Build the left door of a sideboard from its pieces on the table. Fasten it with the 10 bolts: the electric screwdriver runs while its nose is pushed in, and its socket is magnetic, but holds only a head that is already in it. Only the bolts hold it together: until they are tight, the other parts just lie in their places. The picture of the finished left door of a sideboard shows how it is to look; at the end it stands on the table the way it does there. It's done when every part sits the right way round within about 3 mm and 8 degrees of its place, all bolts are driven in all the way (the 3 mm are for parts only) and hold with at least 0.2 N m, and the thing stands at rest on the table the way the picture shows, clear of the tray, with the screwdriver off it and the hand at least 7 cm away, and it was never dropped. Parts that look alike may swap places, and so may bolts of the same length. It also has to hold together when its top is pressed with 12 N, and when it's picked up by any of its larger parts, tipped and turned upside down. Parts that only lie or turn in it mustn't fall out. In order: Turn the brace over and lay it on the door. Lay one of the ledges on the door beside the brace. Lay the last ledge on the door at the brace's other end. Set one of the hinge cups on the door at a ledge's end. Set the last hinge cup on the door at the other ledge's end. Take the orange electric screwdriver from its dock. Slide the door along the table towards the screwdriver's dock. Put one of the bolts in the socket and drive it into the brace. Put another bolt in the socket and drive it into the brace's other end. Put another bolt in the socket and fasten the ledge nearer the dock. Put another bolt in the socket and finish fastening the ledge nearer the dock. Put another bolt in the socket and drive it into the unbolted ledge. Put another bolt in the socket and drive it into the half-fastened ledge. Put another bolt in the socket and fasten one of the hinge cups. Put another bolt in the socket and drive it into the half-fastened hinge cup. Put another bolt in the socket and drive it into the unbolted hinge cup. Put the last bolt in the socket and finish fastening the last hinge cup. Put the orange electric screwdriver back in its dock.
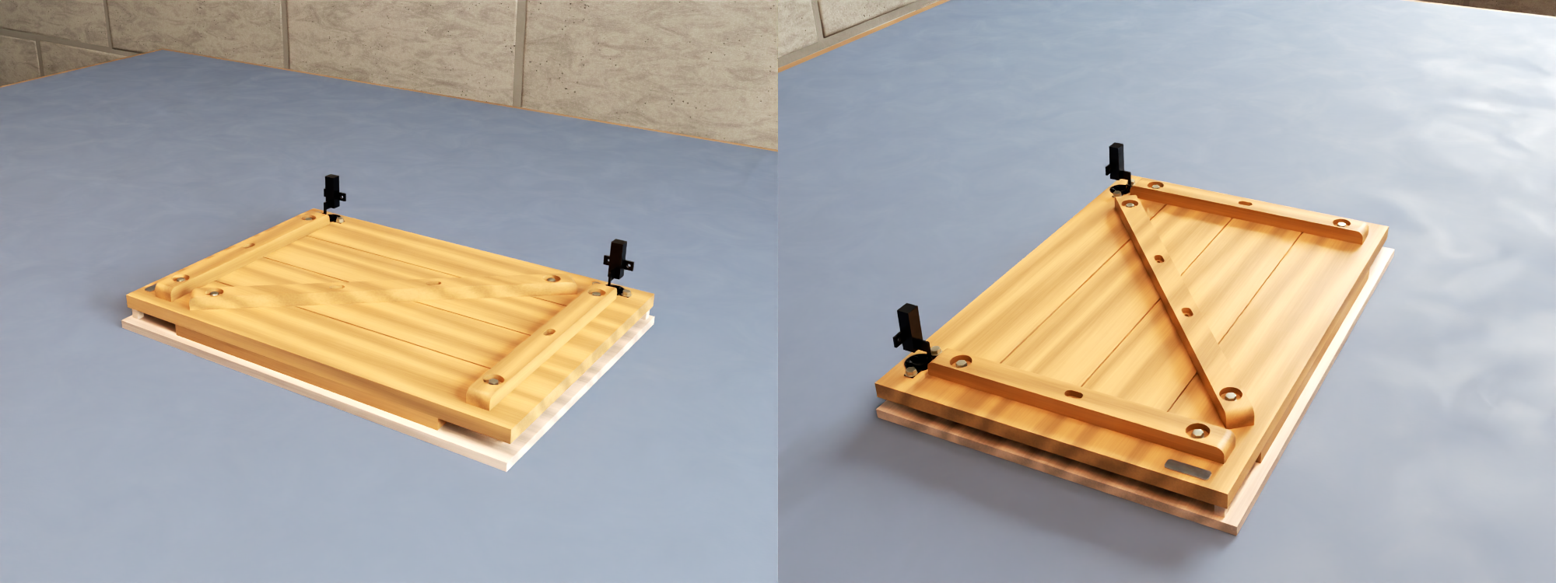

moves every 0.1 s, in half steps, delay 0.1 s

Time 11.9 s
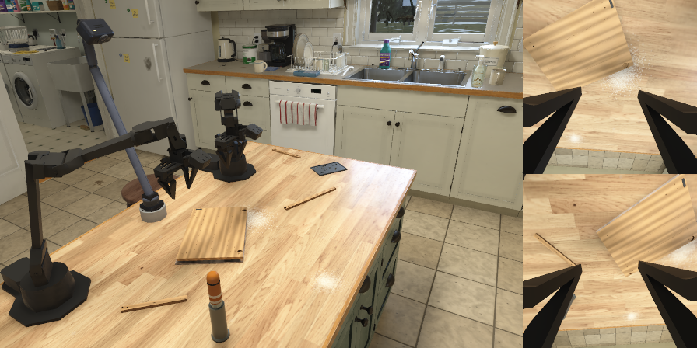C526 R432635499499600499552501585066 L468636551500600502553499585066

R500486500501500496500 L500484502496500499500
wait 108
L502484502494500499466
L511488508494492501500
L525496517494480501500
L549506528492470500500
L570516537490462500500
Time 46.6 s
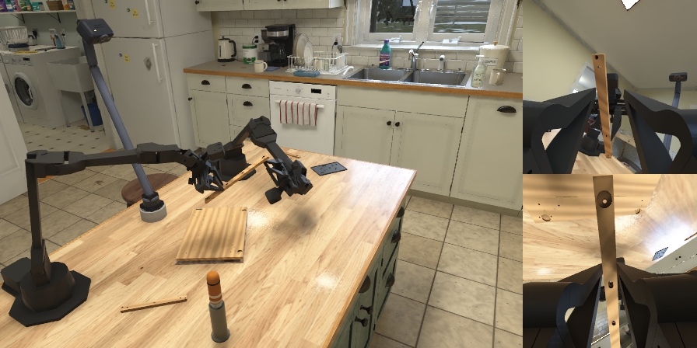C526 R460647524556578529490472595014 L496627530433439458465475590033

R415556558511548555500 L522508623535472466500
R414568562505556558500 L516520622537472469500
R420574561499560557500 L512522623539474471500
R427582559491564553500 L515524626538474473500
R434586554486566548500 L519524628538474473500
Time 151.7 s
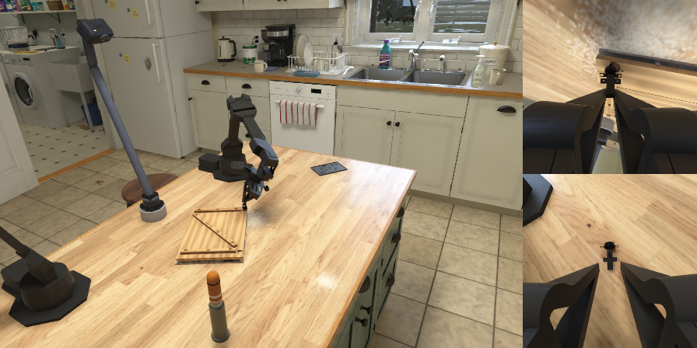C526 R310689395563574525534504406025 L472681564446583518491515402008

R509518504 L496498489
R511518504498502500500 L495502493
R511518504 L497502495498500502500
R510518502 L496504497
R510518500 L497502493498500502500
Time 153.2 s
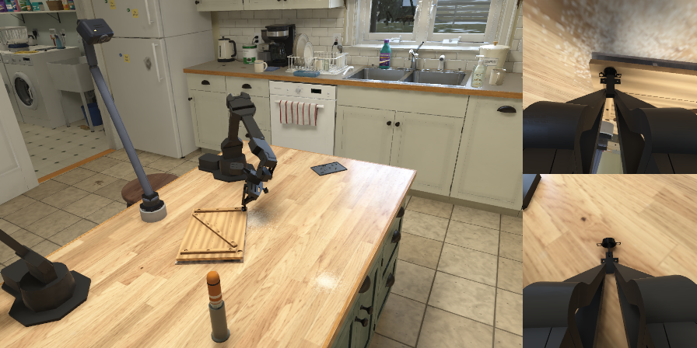C526 R313696396563574524532503405007 L471683564448585509490505401008

L504482501475498495500
L503486496484498497500
L501492494492498498500
L502492492498500500500
hold
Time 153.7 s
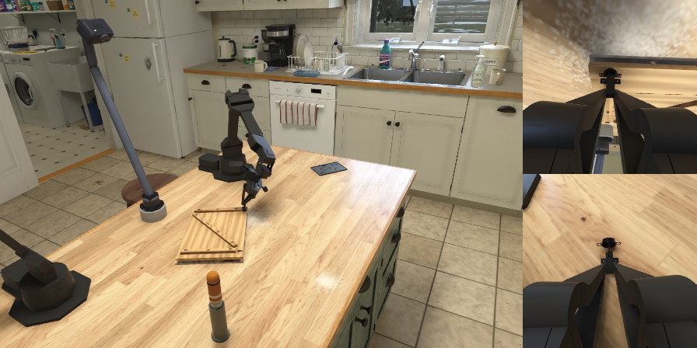C526 R313696396563574524532503405007 L471684565449586500491495401008

hold
hold
hold
hold
hold
hold
hold
hold
hold
hold
hold
hold
hold
hold
hold
hold
hold
hold
hold
hold
hold
hold
hold
L501494494496500499500
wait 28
R500492498 L501492494496500499515
R499472496498500502500 L502490492
R500450498495496505500 L500486492
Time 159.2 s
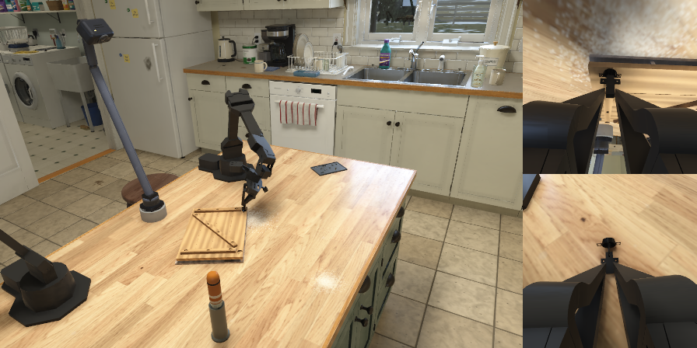C526 R314696396564573524532503405007 L471684565449586500491495401021

R513436507495482515500
R533434517493466525500
R565448532492452531500 L500486492496502499500
R589462543487446532500 L502480490
R602472549483446533500 L508458489495500497500
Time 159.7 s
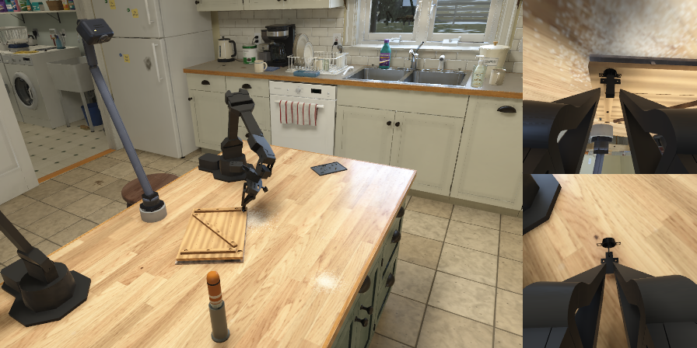C526 R322687401546582534551507414007 L471684565449586500491495401023

R605476556481448531500 L517434489493496494500
R606476560482450529500 L522416494498482489500
R605478564481450525500 L526404503503464484500
R605480566479450522500 L525412519513442478500
R607480567476450520500 L522424533517426475500
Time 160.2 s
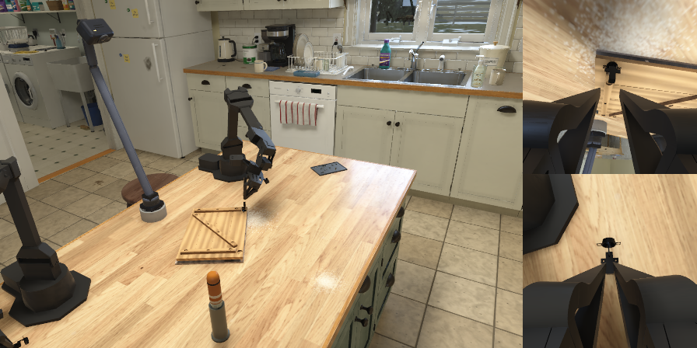C526 R344683413516592536577511437007 L474674566455589498508502400023

R609480567474450517500 L519436547520414473500
R610480569474450515500 L520440551518410473500
R608482571475448513500 L520440551513408474500
R610484569473448511500 L520438553507408475500
R618476563468448506500 L519436555502408478500
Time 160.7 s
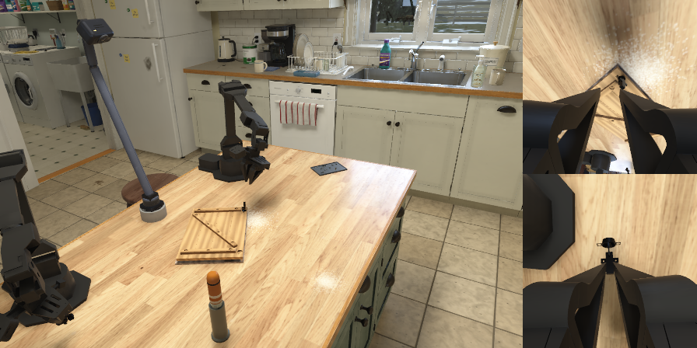C526 R366681428494597523593514465007 L478664576475596490570511429023

R625470560465448499500 L521436555498406479500
R631474559468446498500 L525438558495406483500
R634486564470444498500 L525440556491406484500
R632490566471444500500 L523444556489414485500
R631484568472444496500 L520450551486422489500
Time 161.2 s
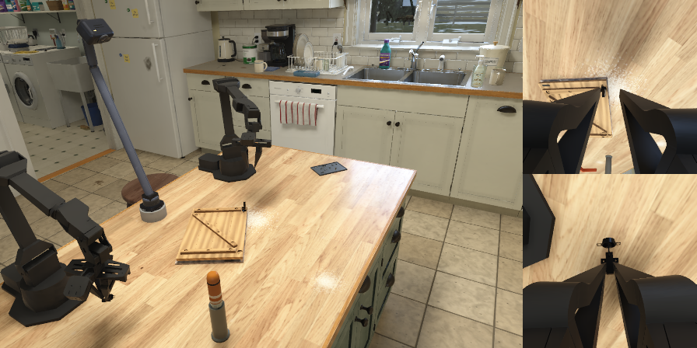C526 R390678442486599499599514498007 L483654588496598481600502491023

R629478567473444492500 L515462538486440491500
R628476571473446490500 L509472524487454493500
R629476577474446489500 L505482513489470494500
R628474581475444485500 L503486505491482496500
R628476583475442483500 L500488500493492496500
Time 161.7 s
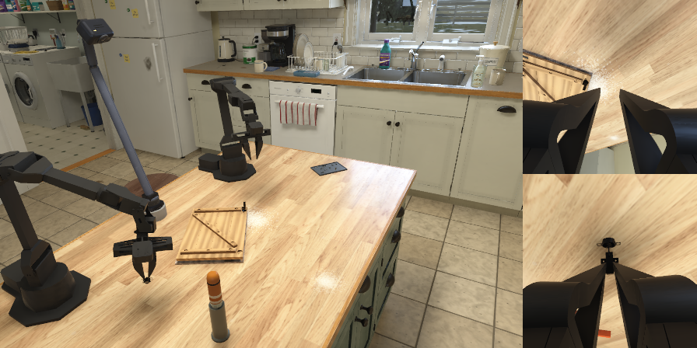C526 R414676457495597477593513534007 L485651593507597476597499524023

R626478583475440481500 L500490500
R626480583478440479500
R624480584480440480500
R624478584482440478500
R626478585483440474500
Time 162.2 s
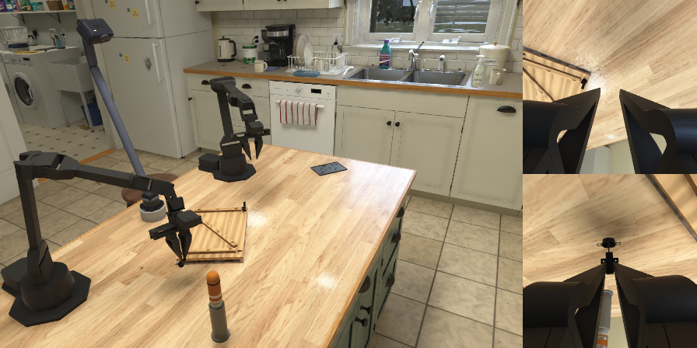C526 R437674474518592465572512568007 L485651593508597476597499526023

R630474584485438472500
R632474584488438471500
R631476588490434469500
R629482589492434468500
R619486589495432466500
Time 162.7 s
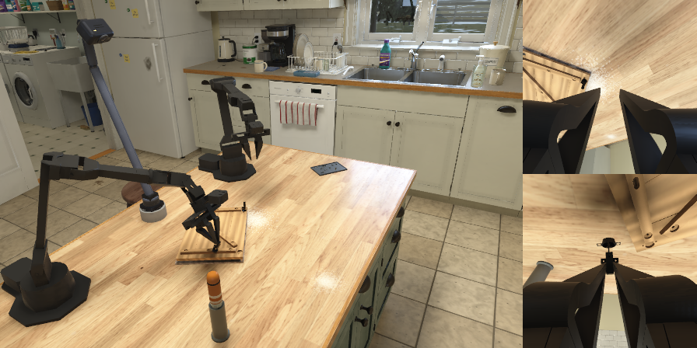C526 R462673491547584472537510592007 L485651593508597476597499526023

R600494580496436469500
R567512552499446475500
R536526524499462484500
R514528503500480490500
R504522493
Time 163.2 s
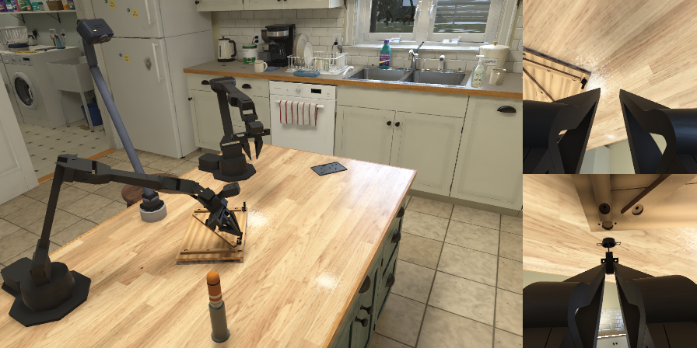C526 R474678501565576490504509600007 L485651593508597476597499526023

R503508496
hold
hold
hold
hold
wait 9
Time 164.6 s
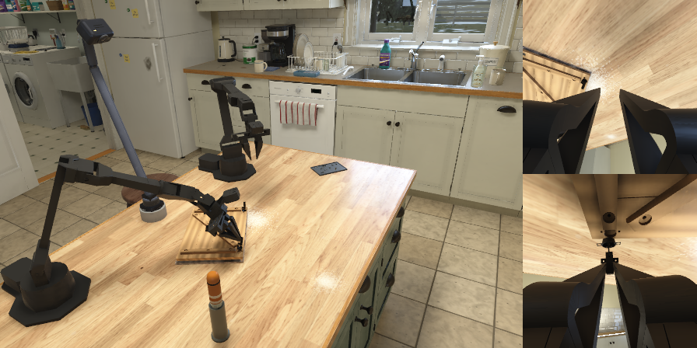C526 R473680500565575491504509600007 L485651593508597476597499526023

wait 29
R504490503
R504494503
R503498505
R501502506
R499502506
R498500508
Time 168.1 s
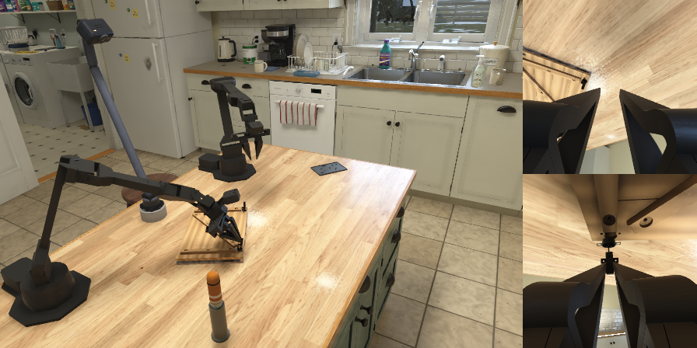C526 R473681500565575490504509600007 L485651593508597476597499526023

R501498506
R501498506
R505496507
R508490510501498496500
R510488510
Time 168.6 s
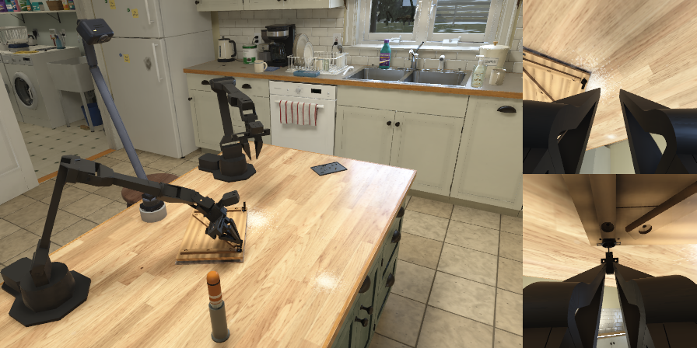C526 R473683501565575490504509600007 L485651593508597476597499526023

R511486508
R509482508502498490500
R505472507506498481500
R499470504507500475500
R497466504508498471500
